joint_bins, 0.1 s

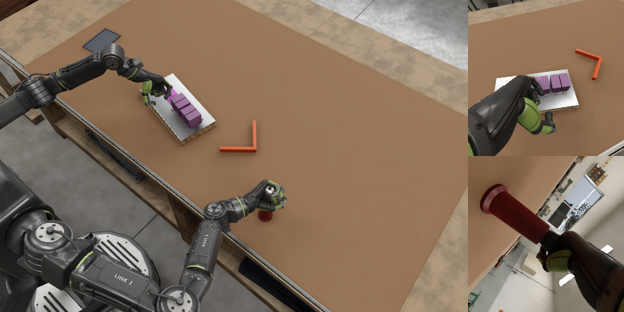R joints 61 76 -84 102 -22 -55 21, 559 -539 896, 45 -89 -4, 89 45 -5, 0, tips 35 63 103, 20 36 70, 6 35 70, -9 31 64, -22 31 60. L joints 68 21 -51 78 64 -78 53, 590 31 886, -25 -48 -84, -96 6 25, 24, tips 17 -20 107, 16 -74 107, 7 -44 74, -10 -40 66, -21 -39 60. Torso joints 313. Base. Camera 97 -714 1863, 42 35 -84, 64 -77 0

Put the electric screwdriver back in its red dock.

129 129 129 129 129 128 127 0 128 128 128 128 128 128 128 128 128 128 128 128 128 128 128 128 128 128 128 128 128 128 66 128 128 128 128 128 128 128 128 128 128 128 128 128 128 128 128 128 128 128
